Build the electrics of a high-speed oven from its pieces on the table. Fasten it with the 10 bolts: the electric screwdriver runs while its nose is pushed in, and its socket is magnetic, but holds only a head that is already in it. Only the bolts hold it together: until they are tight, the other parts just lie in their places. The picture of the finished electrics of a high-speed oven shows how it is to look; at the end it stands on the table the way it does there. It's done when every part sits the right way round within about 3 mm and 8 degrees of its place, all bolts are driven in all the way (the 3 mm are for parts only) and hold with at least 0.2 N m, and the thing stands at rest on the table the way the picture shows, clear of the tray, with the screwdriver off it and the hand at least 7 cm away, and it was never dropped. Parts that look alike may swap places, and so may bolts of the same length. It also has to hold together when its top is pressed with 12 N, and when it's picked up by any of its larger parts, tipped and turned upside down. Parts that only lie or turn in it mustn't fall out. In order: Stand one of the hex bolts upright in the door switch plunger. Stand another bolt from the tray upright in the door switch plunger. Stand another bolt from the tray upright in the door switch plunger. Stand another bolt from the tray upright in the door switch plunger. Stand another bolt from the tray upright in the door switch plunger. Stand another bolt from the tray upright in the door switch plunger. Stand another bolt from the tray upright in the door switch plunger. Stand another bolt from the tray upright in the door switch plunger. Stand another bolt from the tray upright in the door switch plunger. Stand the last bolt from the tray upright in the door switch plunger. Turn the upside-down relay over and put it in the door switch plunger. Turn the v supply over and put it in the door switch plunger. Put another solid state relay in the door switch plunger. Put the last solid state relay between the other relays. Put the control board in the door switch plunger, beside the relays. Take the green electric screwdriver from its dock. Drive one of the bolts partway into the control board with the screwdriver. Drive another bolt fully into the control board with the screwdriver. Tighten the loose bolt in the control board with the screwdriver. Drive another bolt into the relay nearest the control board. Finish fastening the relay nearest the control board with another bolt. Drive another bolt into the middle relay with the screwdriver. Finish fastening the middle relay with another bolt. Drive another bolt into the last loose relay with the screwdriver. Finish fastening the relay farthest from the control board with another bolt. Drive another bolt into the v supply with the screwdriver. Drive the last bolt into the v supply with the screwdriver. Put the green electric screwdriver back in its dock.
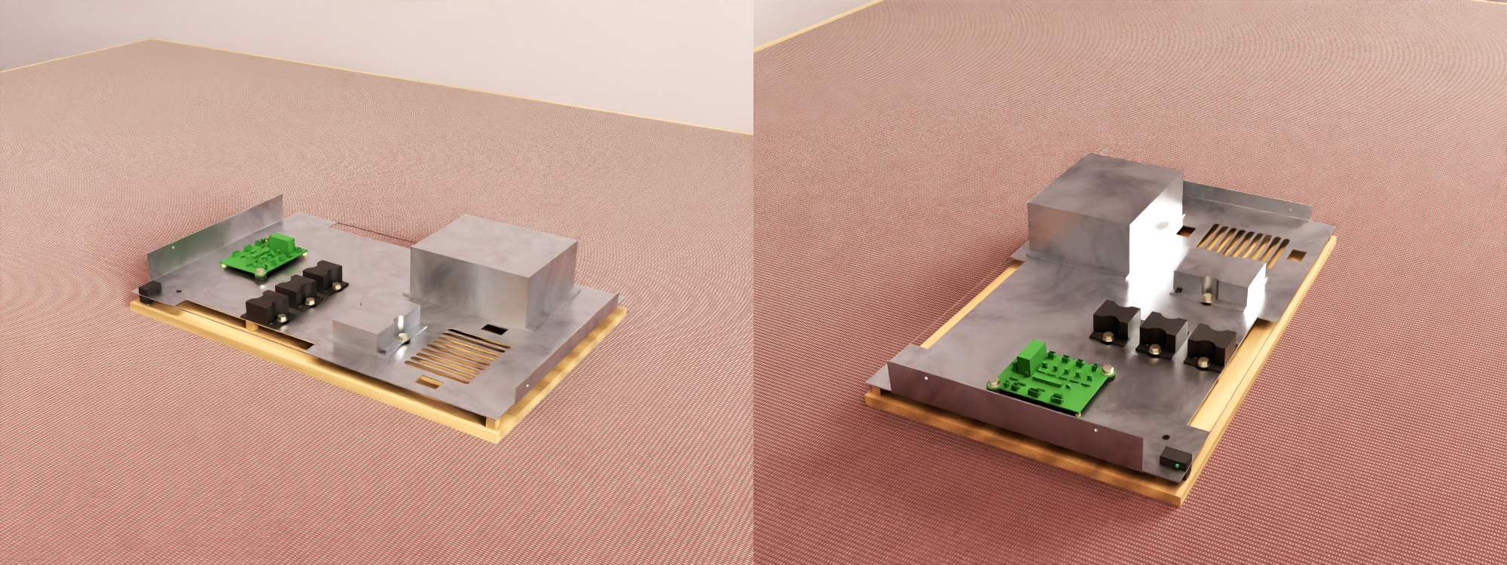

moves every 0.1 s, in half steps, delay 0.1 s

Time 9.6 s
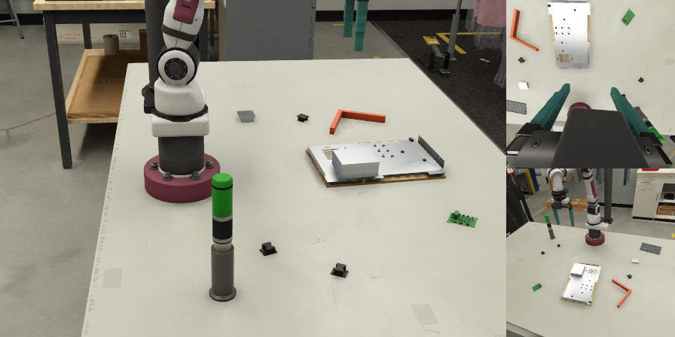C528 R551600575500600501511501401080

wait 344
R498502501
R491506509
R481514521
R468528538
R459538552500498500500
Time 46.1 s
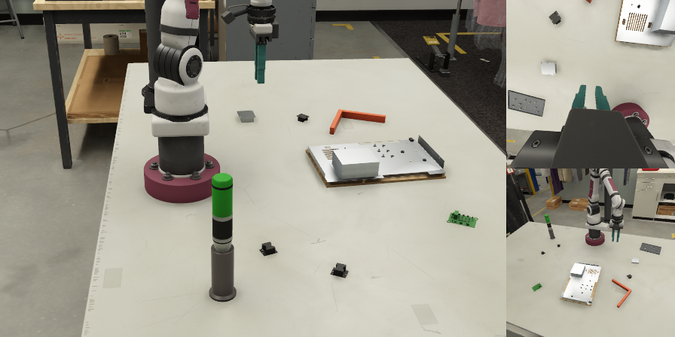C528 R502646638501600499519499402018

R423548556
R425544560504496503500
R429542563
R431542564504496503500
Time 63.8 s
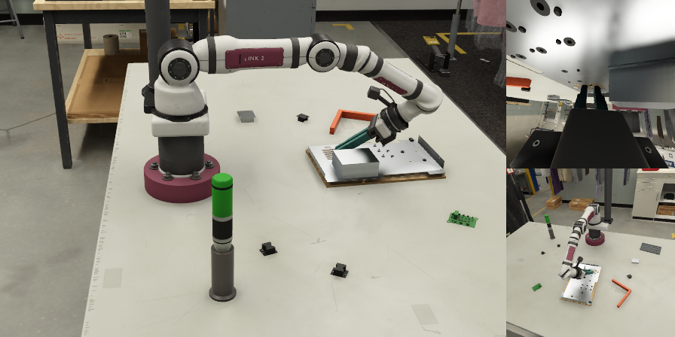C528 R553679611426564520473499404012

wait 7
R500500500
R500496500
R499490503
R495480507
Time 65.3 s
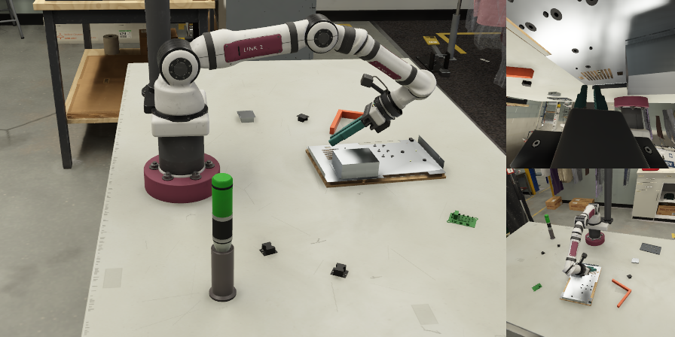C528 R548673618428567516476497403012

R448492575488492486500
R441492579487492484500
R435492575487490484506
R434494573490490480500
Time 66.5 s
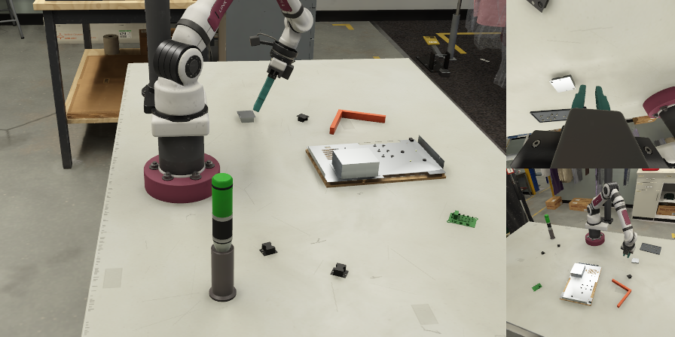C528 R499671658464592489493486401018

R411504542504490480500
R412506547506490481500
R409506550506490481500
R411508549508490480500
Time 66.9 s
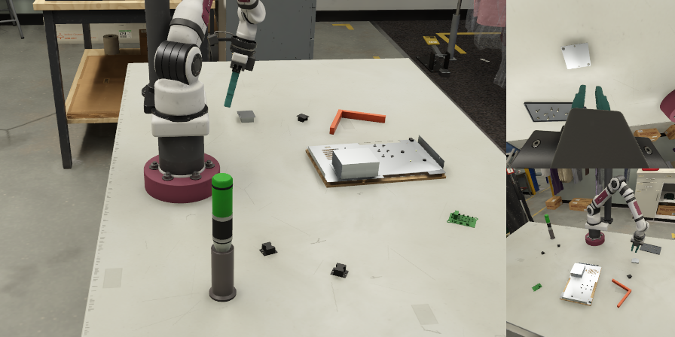C528 R480672667480597489499489401018

R412510551511490481500
R415512554512490483500
R420516558513490485500
R420518560512492487500
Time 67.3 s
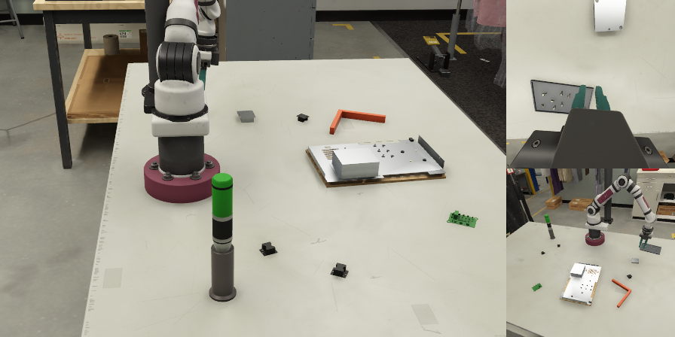C528 R462675679495600495506495400018

R424516558511494490500
R436514550
R450514539504498500500
R464516527
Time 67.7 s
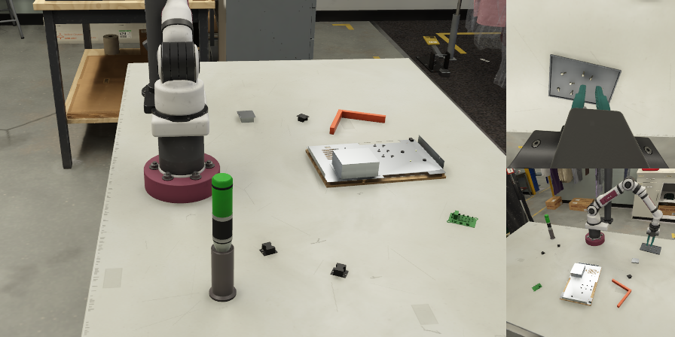C528 R448678689500600499508499400018

R479516517
R488514508
R496510504
hold
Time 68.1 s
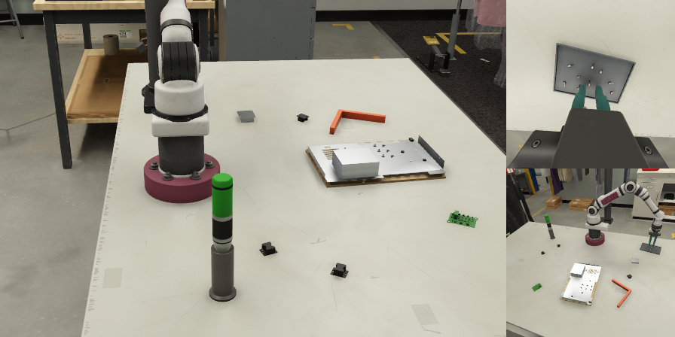C528 R445681691500600500509500400018

R500502500500500500500
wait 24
R500500500500500500493
R500500500500502500500
R501504502500504500500
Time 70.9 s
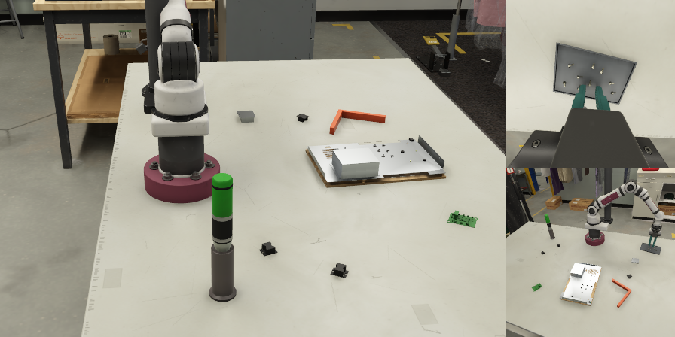C528 R445681691500600500508500400018

R501508502500504500500
R500510500500506500500
R498510501
R498508501
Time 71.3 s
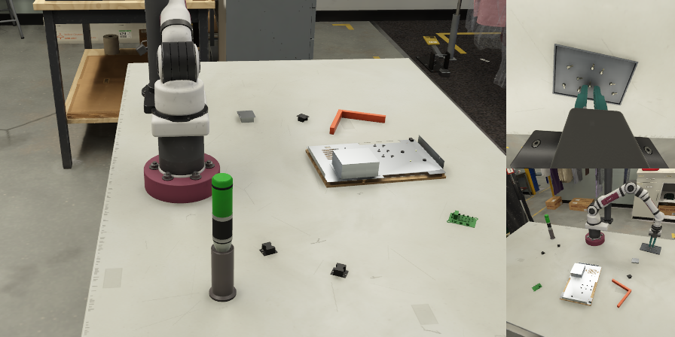C528 R445683691500600500504500400011

R500504500
hold
hold
R502502499500500500496
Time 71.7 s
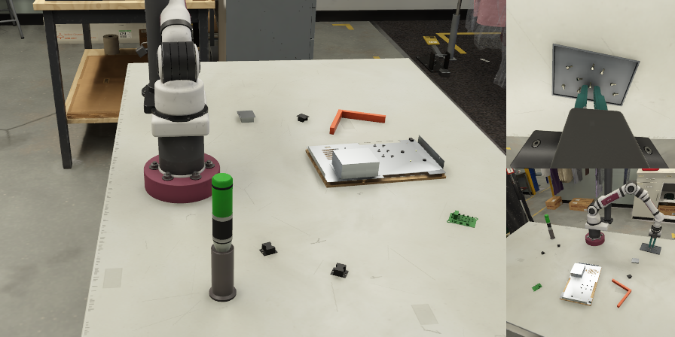C528 R445683691500600500504500400011

hold
R500502500500500500496
hold
R500500500500500500497
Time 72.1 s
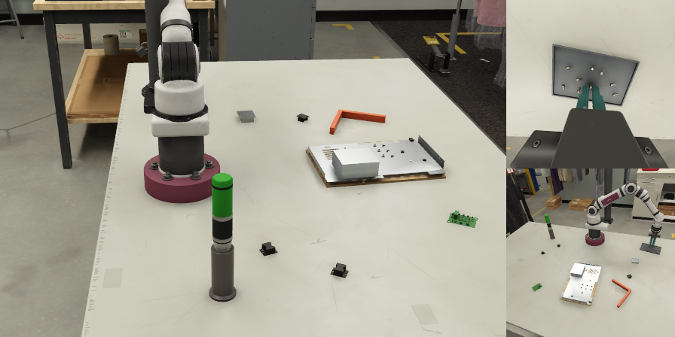C528 R445684691500600500504500400007

hold
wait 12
R500496500
R502488499
R504478496
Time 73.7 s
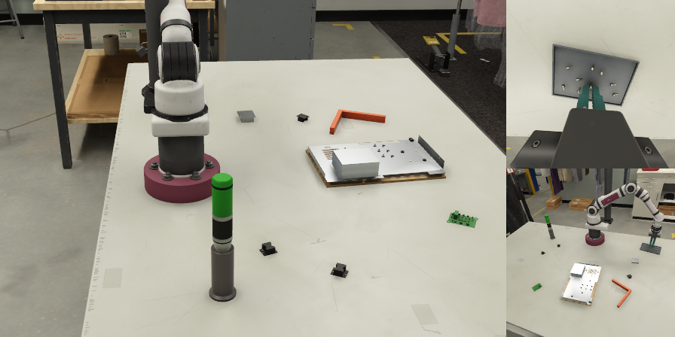C528 R445683691500600500504500400006

R514474488498502501500
R531474478496502504500
R546474468493504508500
R563476457491506513500
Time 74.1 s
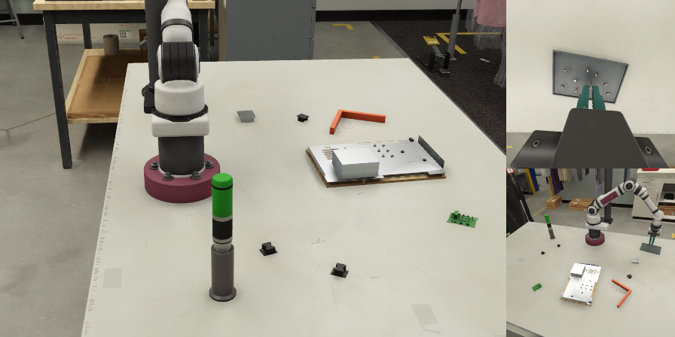C528 R451677687496600498503498400006

R574480447490508516500
R579484443488510517500
R581486444489510519500
R585488446490510521500
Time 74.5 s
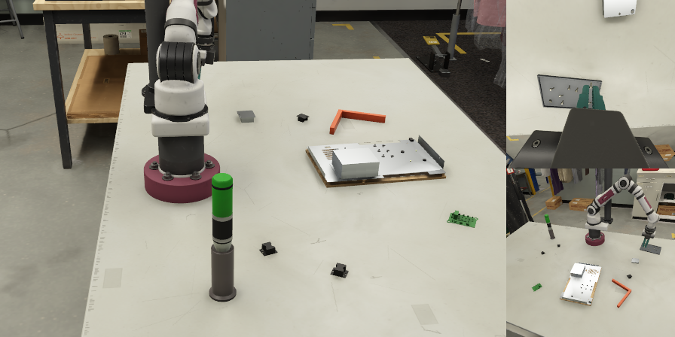C528 R468673675482598492497491400006

R586490448492508520500
R586492452493508521500
R585494455495510521500
R586496457497510521500
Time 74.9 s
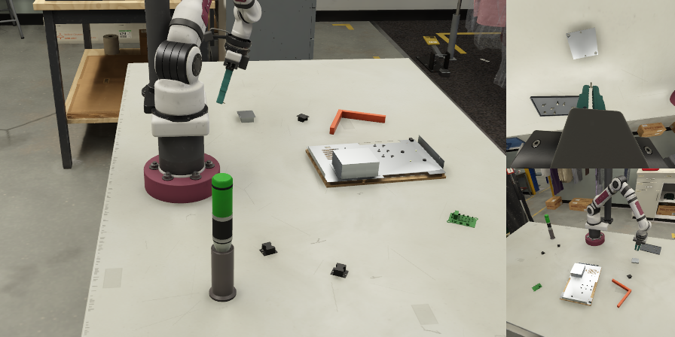C528 R484671666467594490492487401006

R587498459499508521500
R589498458499508521500
R589500458501508520500
R589500458504508521500
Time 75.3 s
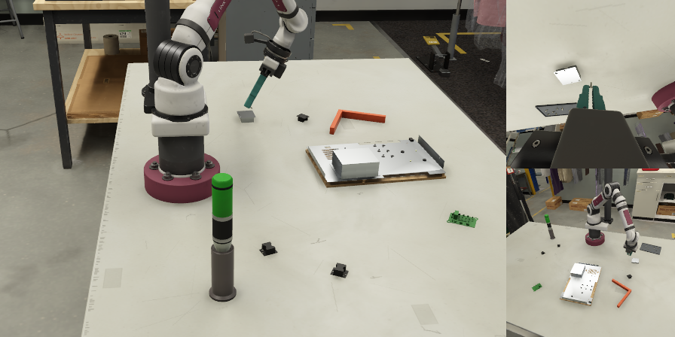C528 R503670657451587494488486402006

R588502456505510520500
R588504452507510519500
R582504445509508518500
R577504439509508518500
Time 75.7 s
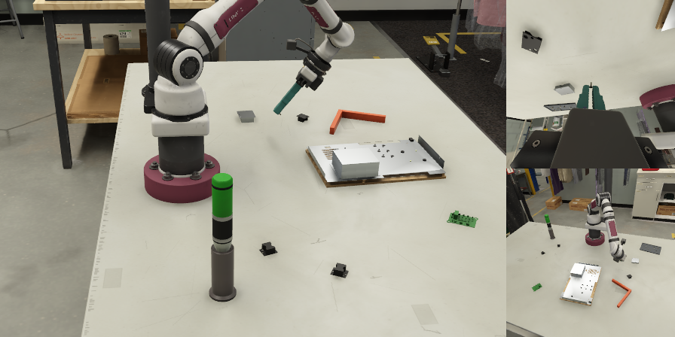C528 R522670647438578502482489402006

R572506435511508517500
R565506429513508516500
R561508425512508514500
R557510427511508513500
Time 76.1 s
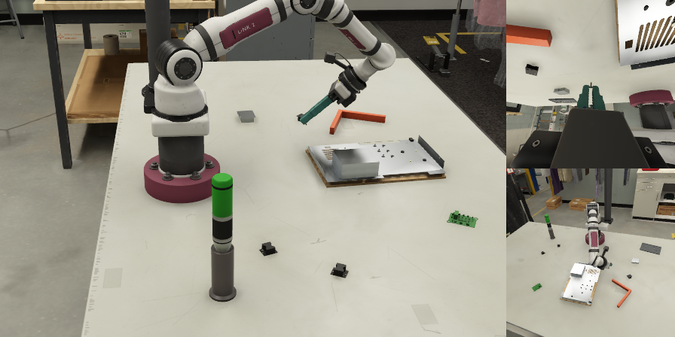C528 R537670633429569514477495403006

R551512432506506508500
R542514441504502503500
R533514454501500502500
R522516469
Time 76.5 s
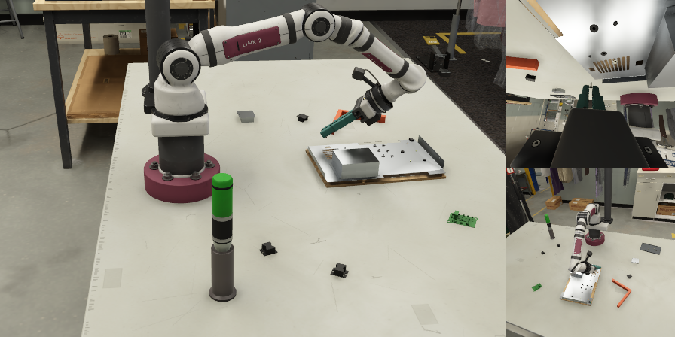C528 R548673619426564520474499404006

R513518482
R504514491
R503510496
hold
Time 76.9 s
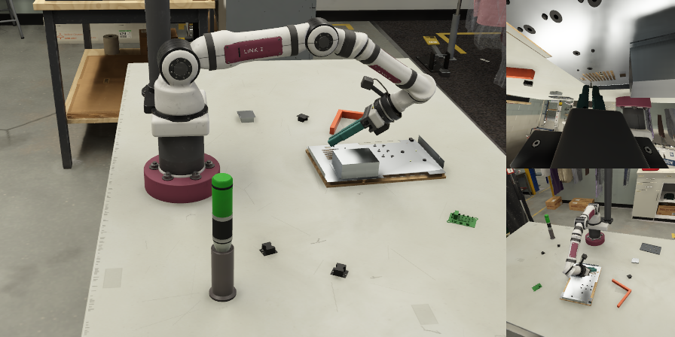C528 R549676616426564520474499404006

hold
hold
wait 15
R500502500
R502504499
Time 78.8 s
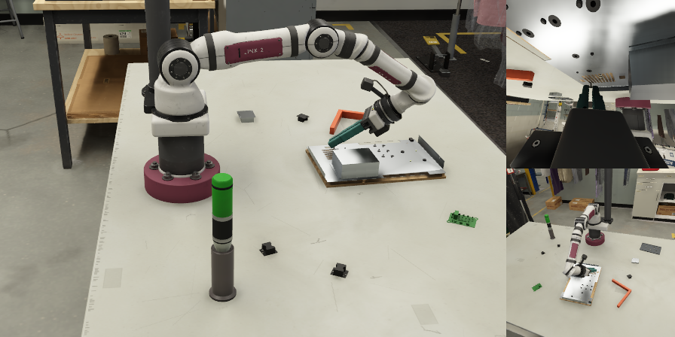C528 R549676616426564519474499404006

R502506499
R502506499
R502504499499500498500
hold
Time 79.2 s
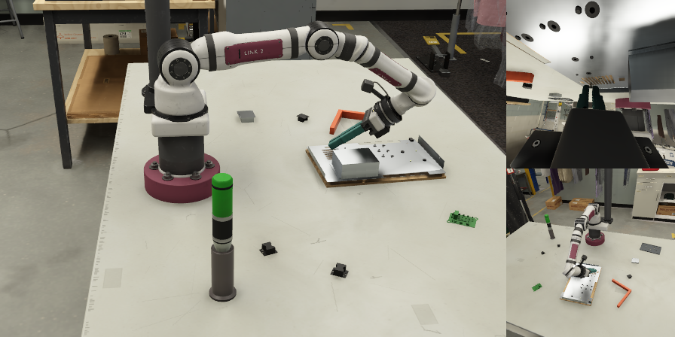C528 R550677616426564519474499404006

R500502500
hold
hold
hold
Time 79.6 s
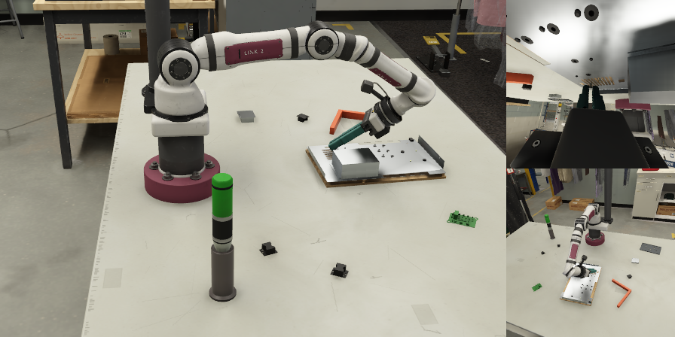C528 R550678616426565519474499404006

hold
hold
hold
R499500503
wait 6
R500502500
hold
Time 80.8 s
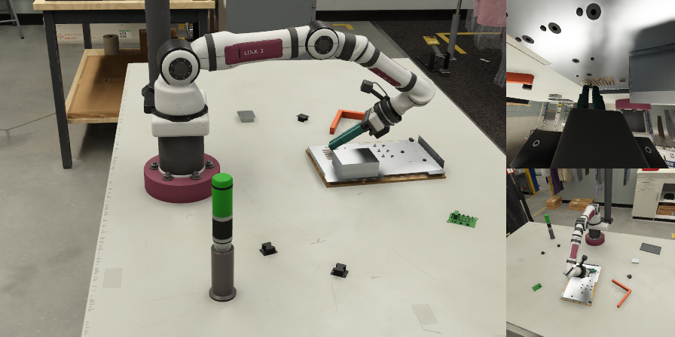C528 R550678616426565519474499404006

R502504499
R504506498
R504508498
R503506501
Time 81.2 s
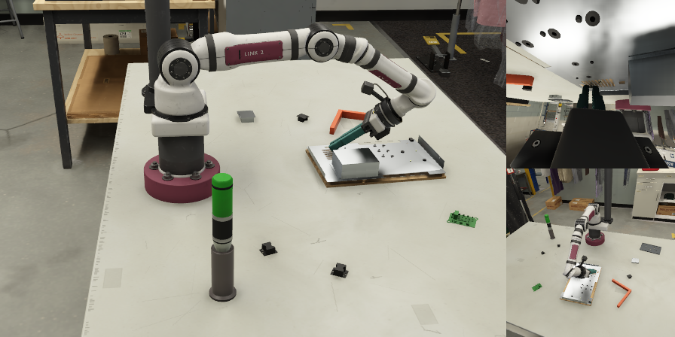C528 R550679616426565519474498404006

hold
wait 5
R500502500500500500506
hold
hold
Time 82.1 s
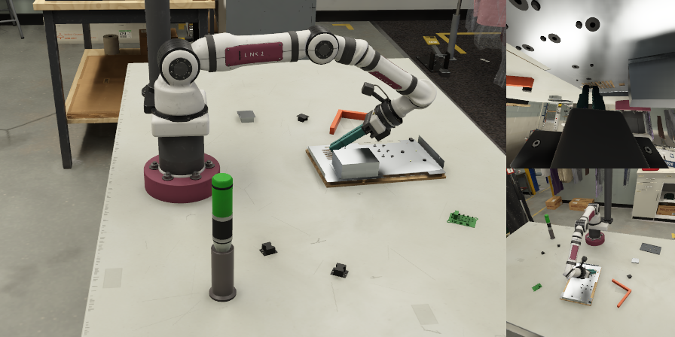C528 R550679616426565519474498403006

hold
hold
hold
hold
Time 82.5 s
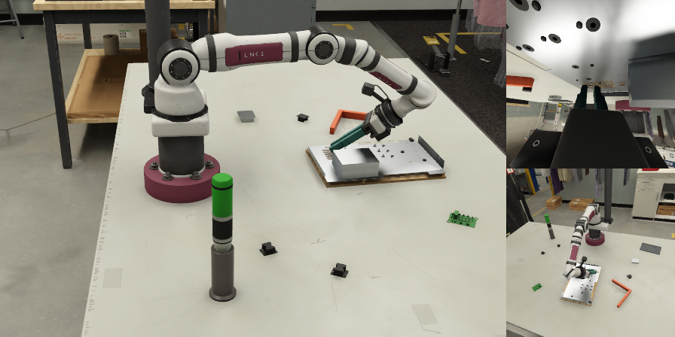C528 R551679616426565519474498403012

hold
hold
hold
hold
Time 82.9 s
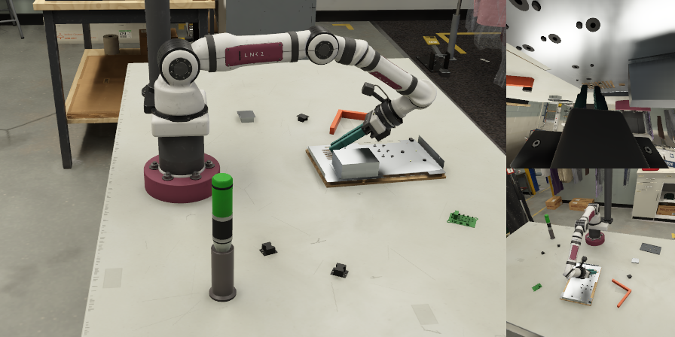C528 R551679616426565519474499403012

hold
hold
hold
hold
hold
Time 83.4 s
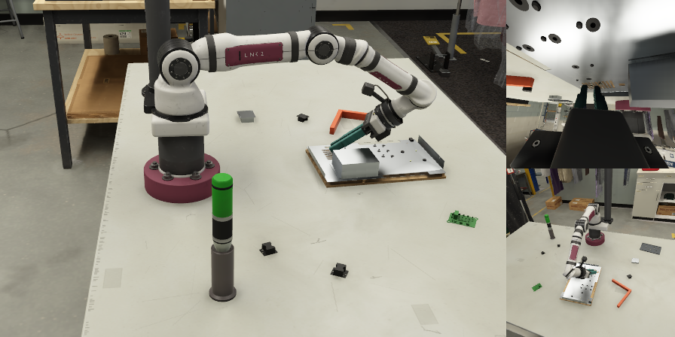C528 R551679616426565519474499403012

hold
hold
hold
hold
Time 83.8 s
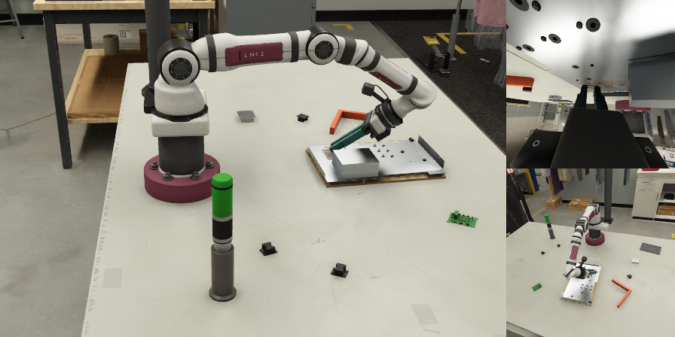C528 R551679616426565519474499403012

hold
hold
hold
hold
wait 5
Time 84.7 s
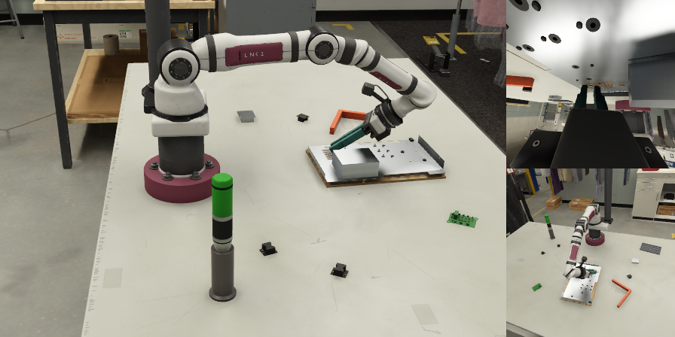C528 R551679616426565519474499403012

hold
hold
hold
hold
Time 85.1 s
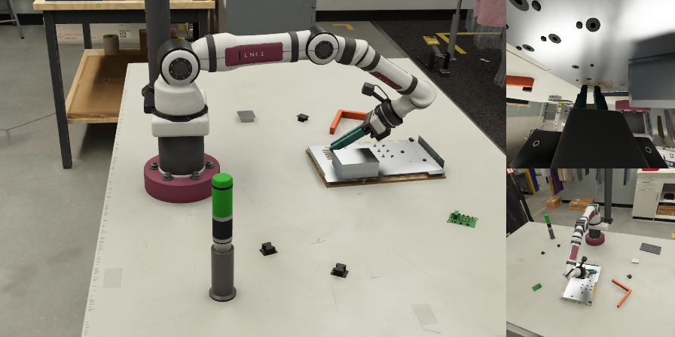C528 R551679616426565519474499403012

hold
hold
hold
hold
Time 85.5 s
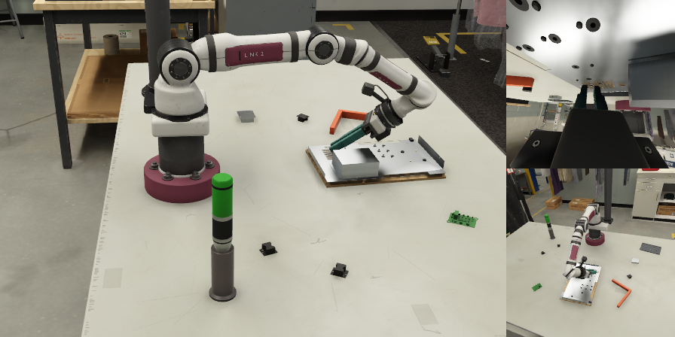C528 R551679616426565519474499403012

hold
hold
hold
hold
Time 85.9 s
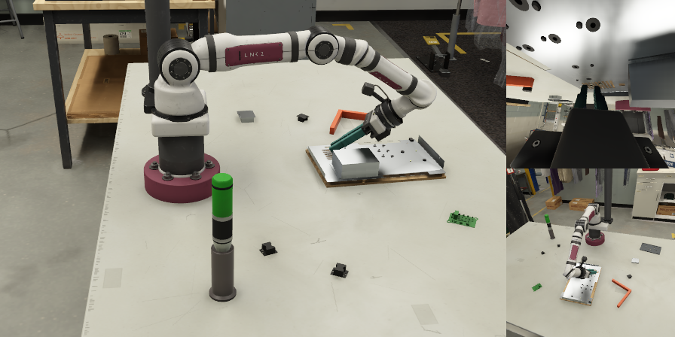C528 R551679616426565519474499403012

hold
hold
hold
hold
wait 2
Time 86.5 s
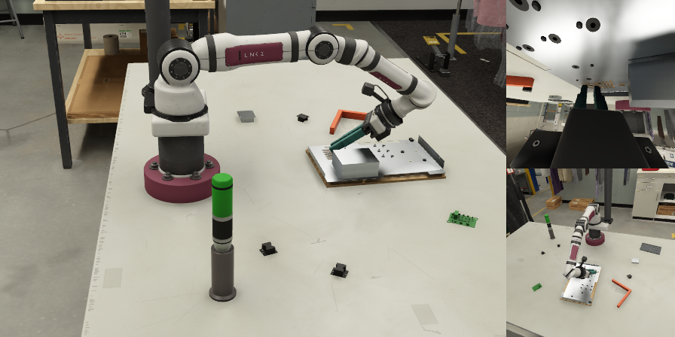C528 R551679616426565519474499403012

hold
hold
hold
hold
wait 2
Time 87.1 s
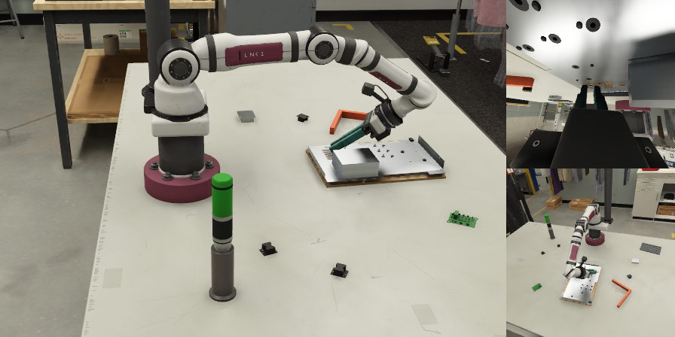C528 R551679616426565519474499403012

hold
hold
hold
hold
hold
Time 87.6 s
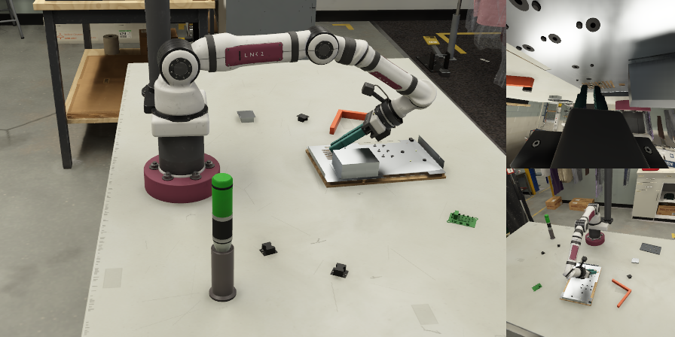C528 R551679616426565519474499403012

hold
hold
hold
hold
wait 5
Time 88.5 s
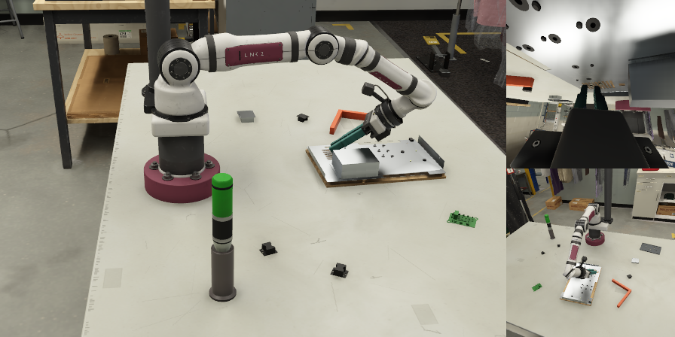C528 R551679616426565519474499403012

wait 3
R500500500
R500498500
R498492501
R494482505
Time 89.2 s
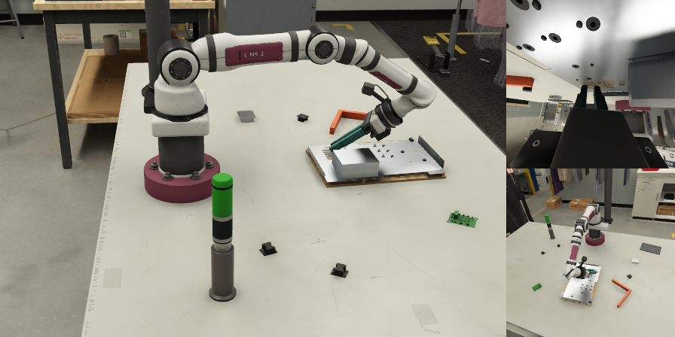C528 R550678616426565519474498404012

R489474510
R475474521496504500500
R460478536490508498500
R447484547485510496500
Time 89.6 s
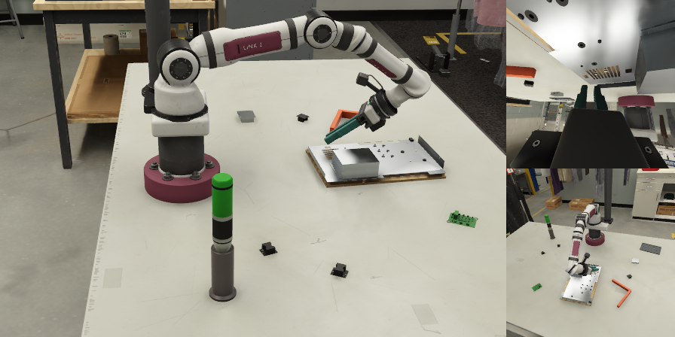C528 R545673621427566519471495404012

R437488556479512495500
R430490562476516492500
R428492565475518490506
R426496566477518489500
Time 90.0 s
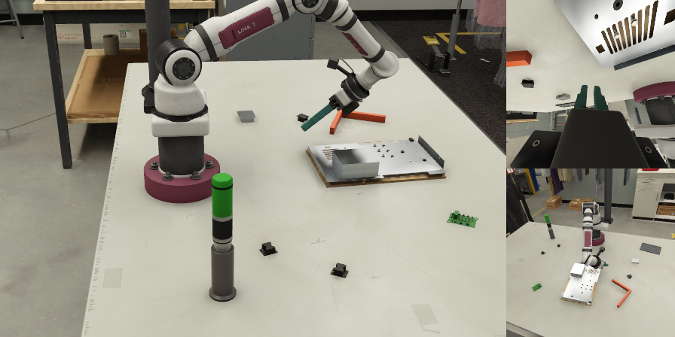C528 R530671634433573514460481410012

R427500568478516487500
R428498570479516486500
R426496571481518485500
R426498571482518482500
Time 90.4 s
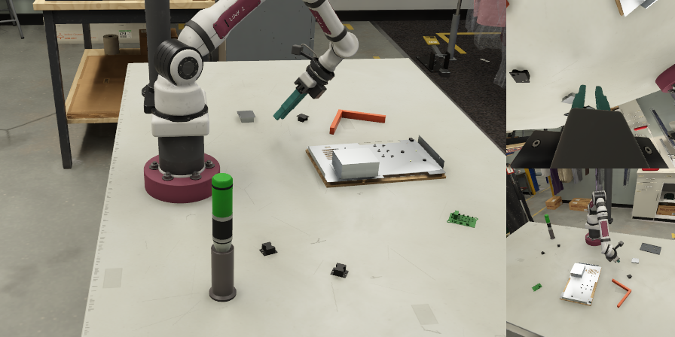C528 R514671649443582509447472420018

R427498568484516481500
R432498565487516482500
R437498563487516482500
R440500559489516483500
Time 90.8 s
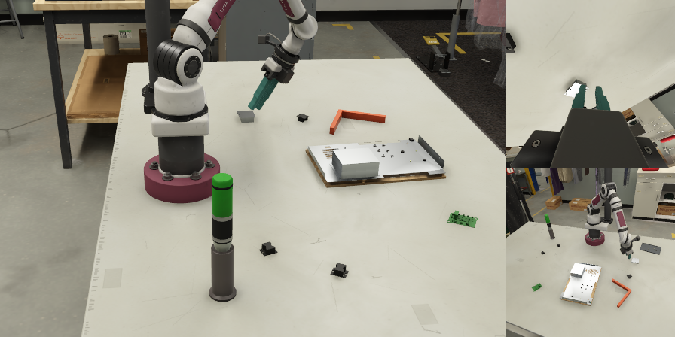C528 R499671663457590504435472430018

R441500556491516482500
R441504556493514481500
R441506556494512483500
R442506554494512483500
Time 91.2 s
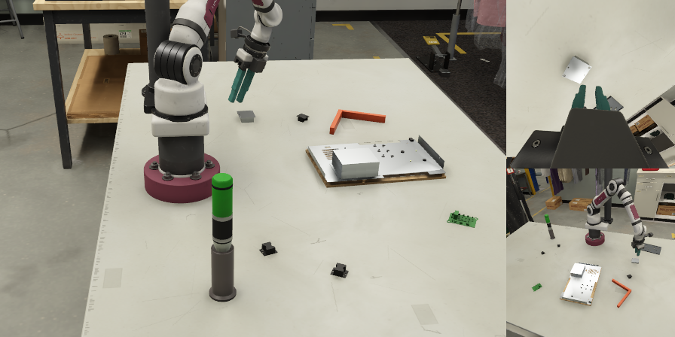C528 R486672674470595501424477439018

R442506554496514482500
R445506550497514481500
R446508549499512480500
R445508550499512480500
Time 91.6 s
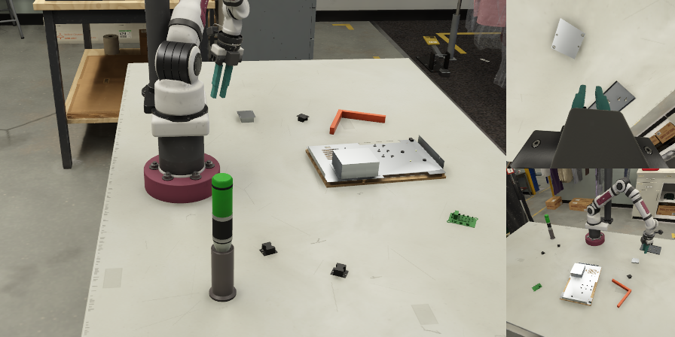C528 R474673685484599499416486447018

R442508554499514480500
R441512556500512482500
R439514557502510486500
R444514553502506490500
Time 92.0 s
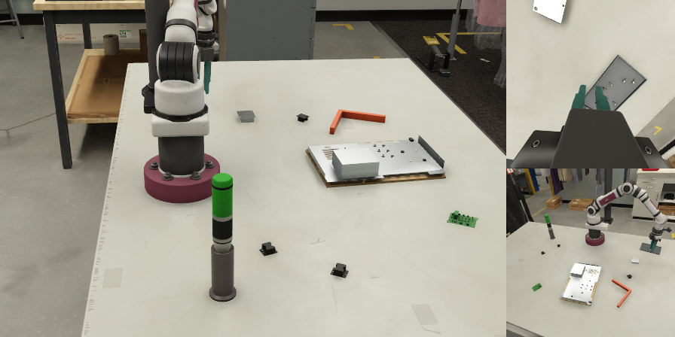C528 R462676696498600499411497455018

R454516546
R467518532
R479518520503502501500
R487516511
